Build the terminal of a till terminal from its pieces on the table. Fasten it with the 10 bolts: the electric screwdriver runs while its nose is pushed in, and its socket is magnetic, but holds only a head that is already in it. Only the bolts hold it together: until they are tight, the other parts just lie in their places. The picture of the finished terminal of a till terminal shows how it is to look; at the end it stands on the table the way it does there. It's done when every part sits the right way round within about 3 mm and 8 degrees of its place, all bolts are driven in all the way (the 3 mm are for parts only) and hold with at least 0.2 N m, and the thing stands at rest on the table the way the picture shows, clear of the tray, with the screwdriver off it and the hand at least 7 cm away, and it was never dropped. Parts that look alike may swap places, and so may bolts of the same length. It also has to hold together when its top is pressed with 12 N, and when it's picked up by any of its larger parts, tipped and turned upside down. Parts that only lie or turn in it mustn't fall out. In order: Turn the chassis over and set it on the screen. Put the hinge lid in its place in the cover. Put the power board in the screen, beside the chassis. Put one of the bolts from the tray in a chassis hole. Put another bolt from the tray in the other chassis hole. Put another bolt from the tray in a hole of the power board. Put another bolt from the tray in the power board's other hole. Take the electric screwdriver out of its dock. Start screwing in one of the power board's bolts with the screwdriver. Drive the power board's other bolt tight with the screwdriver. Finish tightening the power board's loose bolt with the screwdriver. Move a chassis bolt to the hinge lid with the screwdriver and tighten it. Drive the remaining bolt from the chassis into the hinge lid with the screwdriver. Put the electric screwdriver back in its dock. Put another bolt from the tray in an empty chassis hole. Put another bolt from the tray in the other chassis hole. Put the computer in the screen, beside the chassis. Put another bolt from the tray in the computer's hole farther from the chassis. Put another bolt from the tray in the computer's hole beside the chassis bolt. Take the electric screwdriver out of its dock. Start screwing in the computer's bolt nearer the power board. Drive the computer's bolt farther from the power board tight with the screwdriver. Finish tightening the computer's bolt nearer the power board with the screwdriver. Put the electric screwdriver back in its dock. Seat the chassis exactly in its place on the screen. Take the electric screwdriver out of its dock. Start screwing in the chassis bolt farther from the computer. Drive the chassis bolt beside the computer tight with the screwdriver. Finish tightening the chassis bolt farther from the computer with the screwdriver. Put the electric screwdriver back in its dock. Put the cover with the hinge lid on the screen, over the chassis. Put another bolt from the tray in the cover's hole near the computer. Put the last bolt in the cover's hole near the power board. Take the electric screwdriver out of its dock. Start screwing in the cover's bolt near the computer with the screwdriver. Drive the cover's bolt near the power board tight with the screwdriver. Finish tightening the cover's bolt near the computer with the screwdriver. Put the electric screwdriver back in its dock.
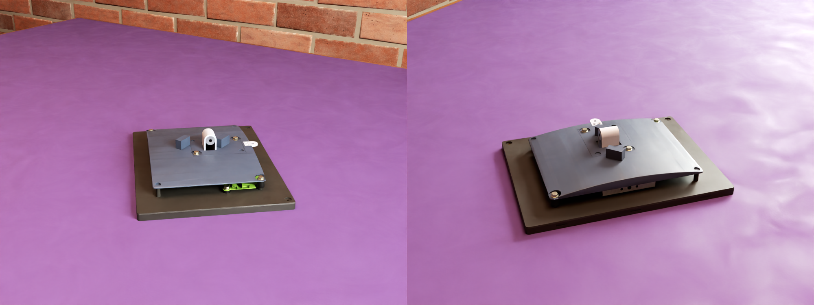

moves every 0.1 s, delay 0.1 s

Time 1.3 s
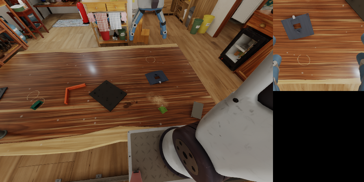C555 R511549364501600500400501491126t518426647i518574647m482574647r482426647e537466276 E495555

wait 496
R500498500
R500491499e500492499
R500482498e500482498
R500476498e499476498
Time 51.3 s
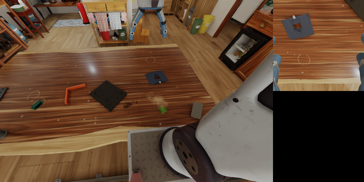C555 R510549365501600500400501491126t518426647i518574647m482574647r482426647e537466277 E495555

R500476500e499475499
R500477501e498477500
R500483501e499482501
R500492502
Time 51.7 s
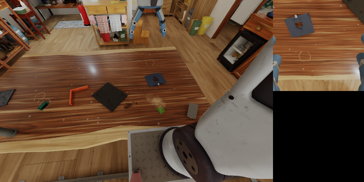C555 R510549369501600500400501491126t518426647i518574647m482574647r482426647e536467280 E495555

hold
R500500501
hold
hold
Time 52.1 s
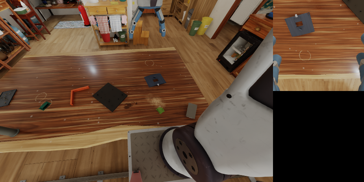C555 R510549369501600500400501491126t518426647i518574647m482574647r482426647e536467281 E495555

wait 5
B500504500
B500512500
B500521500
B500529500
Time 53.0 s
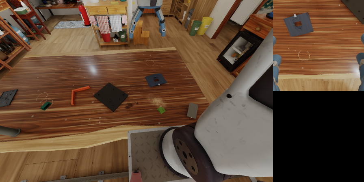C555 R510549369500600500400500491126t518426647i518574647m482574647r482426647e536467281 E495555

B500537500
B500545500
B500551501
B500557501
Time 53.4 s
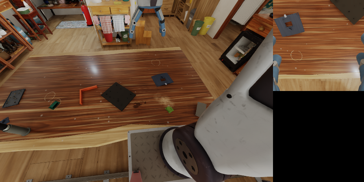C555 R510549369500600500400500491126t518426647i518574647m482574647r482426647e536467281 E495555

B501562500
B501567500
B500570500
B500572501
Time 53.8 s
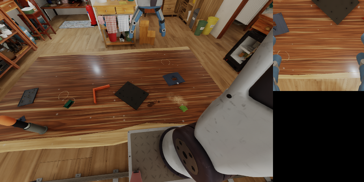C555 R510549369500600500400500491126t518426647i518574647m482574647r482426647e536467281 E495555

B500573501
B500573501
B501573500
B501571500
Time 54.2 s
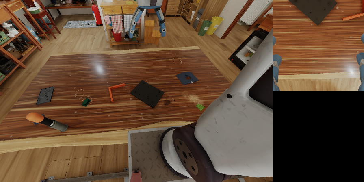C555 R510549369501600500400501491126t518426647i518574647m482574647r482426647e536467280 E495555

B500568500
B500564501
B501559501
B501554500
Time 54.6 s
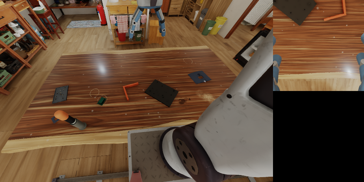C555 R510549369501600500400501491126t518426647i518574647m482574647r482426647e540467281 E495555

B500547500
B500540500
B500533500
B500525500
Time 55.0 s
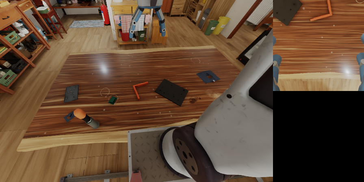C555 R510549369501600500400501491126t518426647i518574647m482574647r482426647e536467280 E495555

B501516500
B501507500
hold
hold
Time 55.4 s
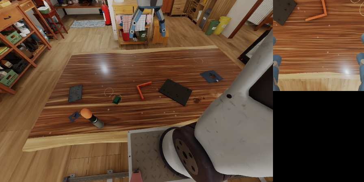C555 R510549369501600500400501491126t518426647i518574647m482574647r482426647e536467281 E495555

hold
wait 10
E493499
E471496
E438492
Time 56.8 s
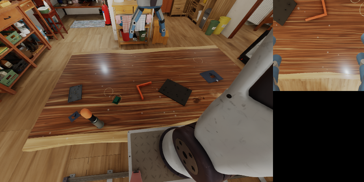C555 R510549369501600500400501490126t518426647i518574647m482574647r482426647e536467281 E494555

E405487
E385484
E382484
E399486
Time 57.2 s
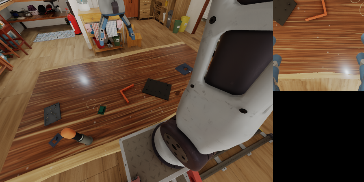C552 R458550363500600500411501454126t518426647i518574647m482574647r482426647e516468291 E472552

E432491
hold
hold
hold
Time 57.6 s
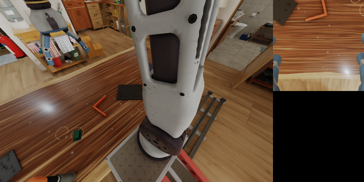C550 R423551346500600500428501431126t518426647i518574647m482574647r482426647e499469293 E456550

hold
hold
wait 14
R502501501t500503500i500498500m500498500r500502500
R507503503500502500500t500506500i500494500m500494500r500506500
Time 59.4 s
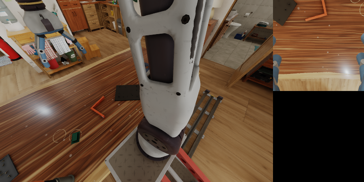C550 R422551345500600500429501429126t518427647i518573647m482573647r482427647e499469293 E455550

R514507506500504500500t500509500i500491500m500491500r500509500
R525511511500508500500t500510500i500490500m500490500r500510500
R534514516500514500500t500509500i500490500m500490500r500510500
R541515521500520501500t500507500i500489500m500489500r500511500
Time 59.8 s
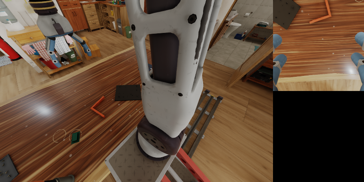C550 R431555349500600500421500438106t518439647i518561647m482561647r482439647e503468293 E455550

R542517523501523501500t500505500i500489500m500489500r500511500
R543518523501526500500t500505500i500490500m500490500r500510500
R543519523501527500500t500506500i500496500m500496500r500504500
R544519524500527500500t500507500i500497500m500497500r500503500
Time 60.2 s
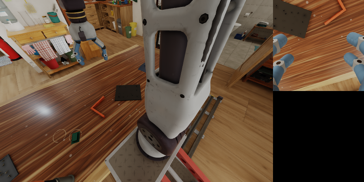C550 R449563359499600501404499470088t518446647i518550647m482550647r482450647e508467292 E455550

R543518525500527500500t500502500i500492500m500492500r500508500
R542519525501527500500t500513500i500473497m500473497r500527497
R542519524501527500500t500527497i500457490m500457490r500543490
R542519524501527500500t500501500i500507500m500507500r500493500
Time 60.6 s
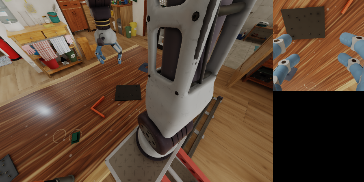C550 R467570369498600502400498510048t518462647i518526644m482526644r482474644e511467294 E455550

R541519525501528500500i500522502m500522502r500478502
R541518527501528500500
R542519528500527500500
R543517527500527500500
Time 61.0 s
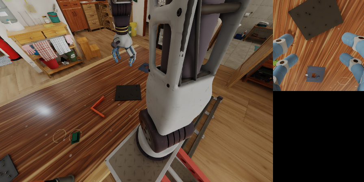C550 R485578380498600502412497548078t518453647i518546647m482546647r482454647e512468301 E455550

R542516527501527500500
R542517527501527500500
R542519529501527500500
R542520529501527500500
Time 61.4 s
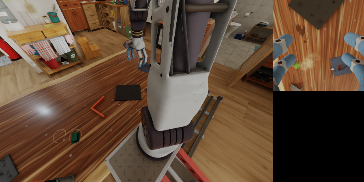C550 R503586392498600503438496578079t518453647i518547646m482547646r482453646e515471312 E455550

R542519529501527500500
R543517529501527500500
R544516528501527501500
R545516528501527501500
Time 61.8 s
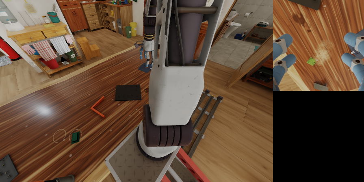C550 R518592402499600504468496595079t518453647i518548646m482547646r482453646e518474321 E455550

R546517528501528500500
R546517528501528500500
R546517528501527500500
R547517530501527501500
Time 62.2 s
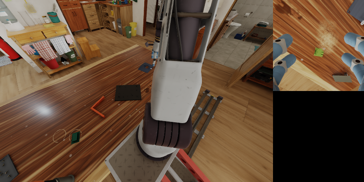C550 R540600415500600506512495599079t518453647i518548646m482547646r482453646e528483336 E455550

R547517530501527501500
R548517529501527500500
R547517527501527500500
R548518526502527500500
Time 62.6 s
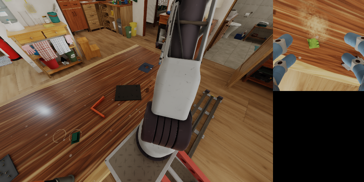C550 R560607427501600506550494586079t518453647i518548646m482548646r482453646e538493348 E455550

R548519526502527500500
R549519527502527501500
R549518527501527501500
R549517527501526500500
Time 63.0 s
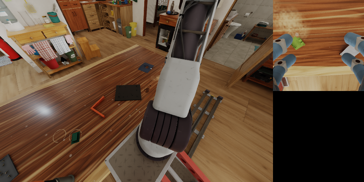C550 R578614437502600507576494564079t518453647i518548646m482548646r482453646e547503355 E455550

R549518527501524500500
R549519526502520500500
R547523525502516500500
R542527523501510500500
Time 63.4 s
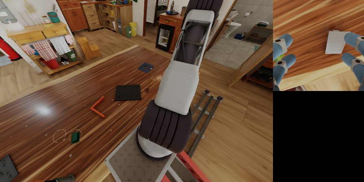C550 R601623450504600508594494534079t518453647i518548646m482548646r482453646e561526366 E455550

R534530519501505500500
R522530513
R511526507
R503518504
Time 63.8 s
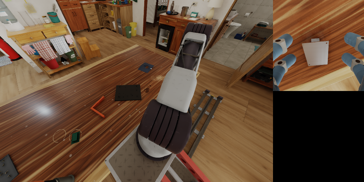C550 R611635455503600508595494529079t518453647i518548646m482548646r482453646e567545370 E455550

R501510502
hold
hold
hold
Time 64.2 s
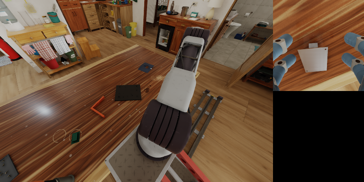C550 R611638456504600508595494529079t518453647i518548646m482548646r482453646e567547371 E455550

hold
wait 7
R500501499
R499503499499499501500
R498507499499498502500
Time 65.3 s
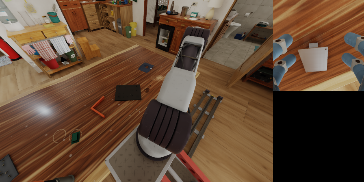C550 R611638456504600508595494530079t518453647i518548646m482548646r482453646e567546371 E455550

R497512500499498503500
R497515500499497503500
R497517499499498503500
R498518498499498503500
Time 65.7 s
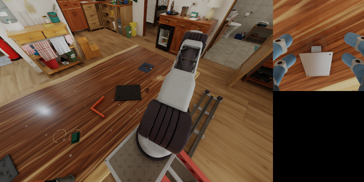C550 R610643455500600507594498533079t518453647i518548646m482548646r482453646e568551372 E455550

R499516499
R500513500
R500508500
R500505500
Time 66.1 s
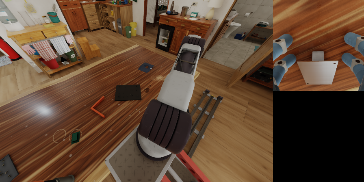C550 R609649455497600506594500534079t518453647i518548646m482548646r482453646e569557372 E455550

hold
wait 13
R499501500
R499502500
hold
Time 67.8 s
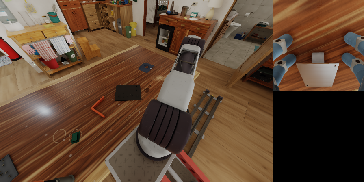C550 R609650455497600506594500534079t518453647i518548646m482548646r482453646e569557372 E455550

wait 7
Rt500501499i500498500m500498500r500502500
Rt500504499i500495500m500495500r500505500
hold
Rt500504500i500495500m500495500r500505500
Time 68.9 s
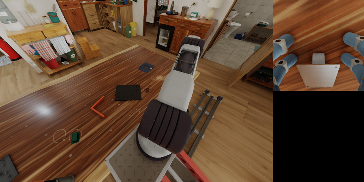C550 R609650455497600506594500534074t518455646i518545646m482545646r482455646e569558372 E455550

Rt500505500i500495500m500495500r500505500
Rt500505500i500495500m500495500r500505500
Rt500505500i500495500m500495500r500505500
Rt500505500i500495500m500495500r500505500
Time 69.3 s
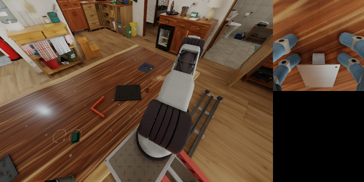C550 R609650455497600506594500534063t518461646i518539646m482539646r482461646e569558372 E455550

Rt500505500i500495500m500495500r500505500
Rt500505500i500495500m500495500r500505500
Rt500504500i500495500m500495500r500505500
Rt500504500i500495500m500495500r500505500
